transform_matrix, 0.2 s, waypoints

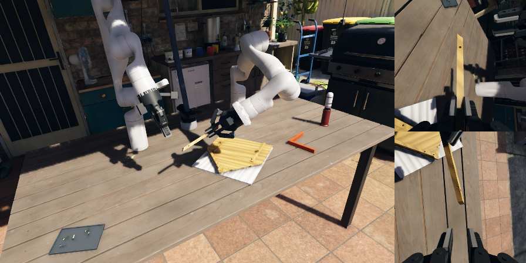R 480 -308 272, 40 17 -90, 92 -7 39, 21. L 507 -135 223, -51 -65 -56, -58 -22 79, 9. Camera 1196 -536 641, -80 39 -46, 47 88 -7
right matrix: -0.003 0.916 0.400 0.480 0.982 -0.073 0.175 -0.308 0.189 0.394 -0.900 0.272; gripper: 0.021
left matrix: 0.639 -0.575 -0.510 0.507 -0.723 -0.223 -0.654 -0.135 0.263 0.787 -0.558 0.223; gripper: 0.009

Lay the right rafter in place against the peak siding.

right matrix: 0.154 0.902 0.403 0.483 0.973 -0.210 0.098 -0.328 0.173 0.377 -0.910 0.264; gripper: 0.015
left matrix: 0.541 -0.691 -0.479 0.512 -0.763 -0.162 -0.626 -0.109 0.355 0.704 -0.615 0.204; gripper: 0.000
